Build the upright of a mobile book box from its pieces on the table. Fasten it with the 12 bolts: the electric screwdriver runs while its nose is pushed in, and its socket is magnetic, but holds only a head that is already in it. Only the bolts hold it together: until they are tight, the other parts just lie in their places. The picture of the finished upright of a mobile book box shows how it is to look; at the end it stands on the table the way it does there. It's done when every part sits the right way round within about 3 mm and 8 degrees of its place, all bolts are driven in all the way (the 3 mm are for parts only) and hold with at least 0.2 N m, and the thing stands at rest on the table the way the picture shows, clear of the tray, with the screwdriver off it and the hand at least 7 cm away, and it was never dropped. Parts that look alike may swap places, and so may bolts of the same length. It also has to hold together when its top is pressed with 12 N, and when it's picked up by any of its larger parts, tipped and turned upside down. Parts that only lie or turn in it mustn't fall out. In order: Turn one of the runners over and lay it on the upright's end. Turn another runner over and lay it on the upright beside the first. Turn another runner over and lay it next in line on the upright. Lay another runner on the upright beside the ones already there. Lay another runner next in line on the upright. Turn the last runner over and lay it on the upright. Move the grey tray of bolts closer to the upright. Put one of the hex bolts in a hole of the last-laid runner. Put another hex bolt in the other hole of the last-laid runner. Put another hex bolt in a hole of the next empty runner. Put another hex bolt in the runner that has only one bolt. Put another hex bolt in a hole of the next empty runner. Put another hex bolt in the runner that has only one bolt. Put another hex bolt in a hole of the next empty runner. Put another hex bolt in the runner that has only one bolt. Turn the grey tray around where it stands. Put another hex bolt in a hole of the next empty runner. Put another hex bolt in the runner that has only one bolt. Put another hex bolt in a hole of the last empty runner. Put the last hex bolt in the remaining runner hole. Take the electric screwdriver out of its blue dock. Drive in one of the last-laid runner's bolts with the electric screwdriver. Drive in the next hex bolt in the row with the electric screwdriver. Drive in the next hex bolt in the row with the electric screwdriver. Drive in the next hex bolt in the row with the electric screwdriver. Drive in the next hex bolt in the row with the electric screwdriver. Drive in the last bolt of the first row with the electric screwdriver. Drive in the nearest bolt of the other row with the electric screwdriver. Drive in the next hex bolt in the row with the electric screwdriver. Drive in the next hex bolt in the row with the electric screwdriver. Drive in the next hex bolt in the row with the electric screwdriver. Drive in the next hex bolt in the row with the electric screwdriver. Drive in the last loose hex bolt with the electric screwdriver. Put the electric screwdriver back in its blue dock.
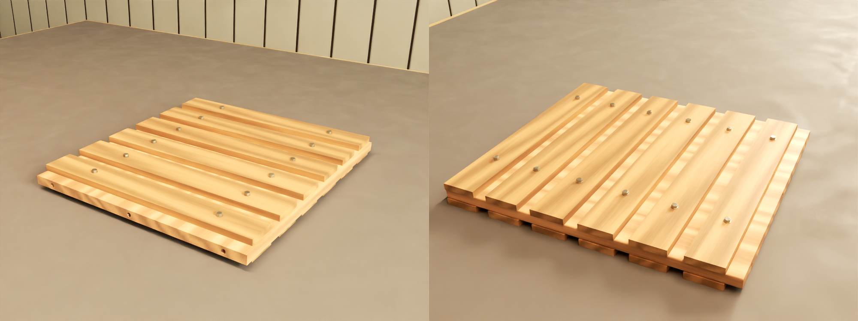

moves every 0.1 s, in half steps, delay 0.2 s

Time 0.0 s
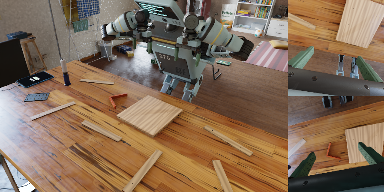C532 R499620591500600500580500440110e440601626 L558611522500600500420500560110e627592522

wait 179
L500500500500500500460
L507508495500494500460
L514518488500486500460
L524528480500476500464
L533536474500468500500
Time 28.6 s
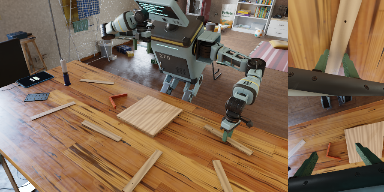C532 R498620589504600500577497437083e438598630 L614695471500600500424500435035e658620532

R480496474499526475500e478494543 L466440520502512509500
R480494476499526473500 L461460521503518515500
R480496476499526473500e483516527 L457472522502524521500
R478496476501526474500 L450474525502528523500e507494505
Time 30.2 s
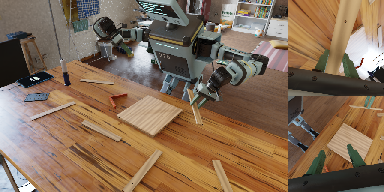C532 R480616568569571486502479402056e429611643 L567660497448585511415448496035e659618534

R480492476513516472500 L434464534487522526500e489496492
R479498474518514471500 L436466537487520526500
R478488476515514472500 L434460536485520528500
R476498477518514471500 L436470537487520528500
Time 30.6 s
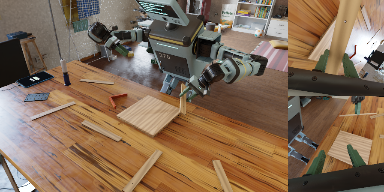C532 R476614562581557483486491401056e430615641 L552652505434574513428433516035e657617532

R476490477516512470500 L436464535485520528500
R478494476518512471500 L436466535483518527500e478498486
R480492476520510471500 L436464535483516527500
R482492478520508471500 L436464537483516527500
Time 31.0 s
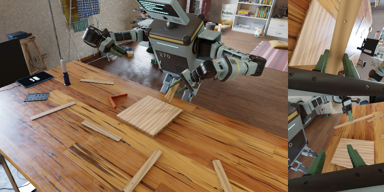C532 R471613557590540481476508403056e431618638 L538645513423561517446423534035e652618529

R484494479518508471500 L436466537481514527500
R487494481518506471500 L436464537480514529500e469502482
R490492486520506471500 L436462537480514529500
R494492489520504471500 L438462535478512528500
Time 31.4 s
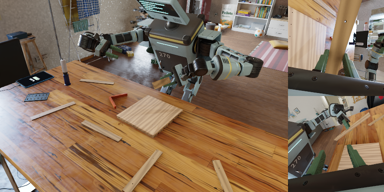C532 R467611552595522480474527407056e433622634 L524637521414547518467420550035e646618525

R494490489520502471500 L438464535478510528500
R504494478517502475500 L436466537478508528500
R520494461511502484500 L436464537478508528500e451498481
R532494457 L438464535478506528500
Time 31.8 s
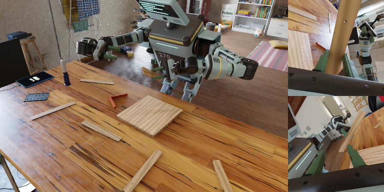C532 R465610549598504480480546413056e436625631 L510629529407531520489425565035e636620521

R542498471 L439464533478504528500
R535498488500500500500 L443466534479504527500
R517502497 L451472532481504523500e449524490
L456474526482502521500
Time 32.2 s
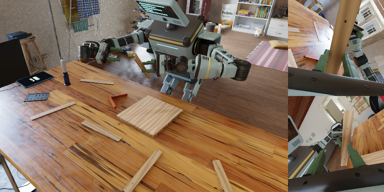C532 R473609542598500480482550415056e439626626 L496622536403514520507436577035e625618517

L464478520486500518500
L471482513489500516500
L482488507
L493496503497498504500
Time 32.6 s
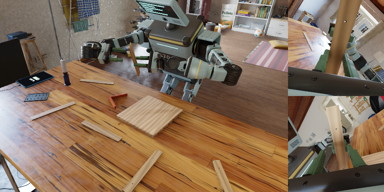C532 R474609542598500480482550415056e439626626 L487616542402503521517448584035e615628516

hold
hold
hold
hold
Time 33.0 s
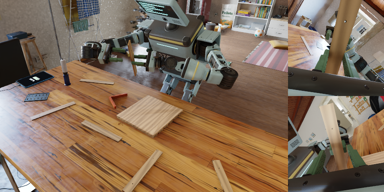C532 R474609542598500479482550415056e439626626 L486615543402500520517450585035e614630516

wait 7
R506500499
R523500494
R539500489498500500500
R543500490e503500494
R536500491
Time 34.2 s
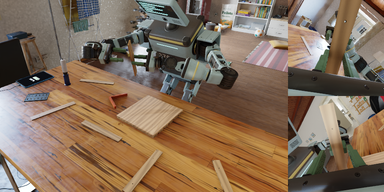C532 R477609541598500479482550415056e439627625 L486615543402500520517450585035e614630516

R527500495
R519502495
R511500498
R507500497
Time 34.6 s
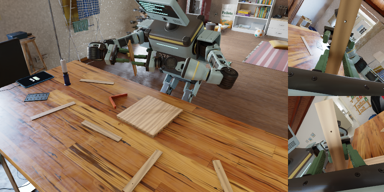C532 R485609539598500480482549415056e440628625 L486615543402500520517450585035e614630517

R502500498
hold
hold
hold
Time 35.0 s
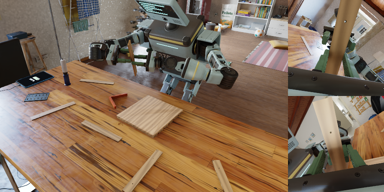C532 R486609539598500480482549415056e440628624 L486615543402500520517450585035e614630517

R500500500500500500460
R500500500500500500460
R500500500500500500460
R500500500500500500460
hold
R500500500
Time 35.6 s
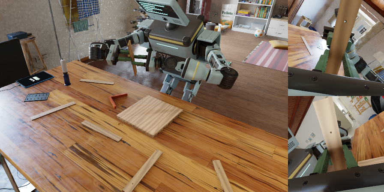C532 R486609539598500480482549415035e440628624 L486615543402500520517450585035e614630517

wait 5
L500500500500500500515
hold
hold
hold
hold
